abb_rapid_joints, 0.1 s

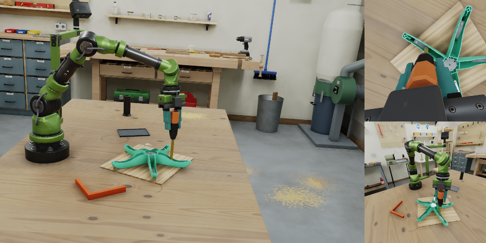R joints 20 32 29 81 -48 79 45, 500 -32 174, 10 -14 -98, -80 -59 0, 36. Camera 527 -1404 626, 1 95 -30, 100 2 7
MoveAbsJ [20.1,32.4,29.4,80.9,-48.2,79.0,45.4], vmax, fine, tool0;
g_MoveTo 35.8;

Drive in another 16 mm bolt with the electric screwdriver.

MoveAbsJ [20.2,32.6,29.4,81.4,-48.0,78.2,45.8], vmax, fine, tool0;
g_MoveTo 25.8;
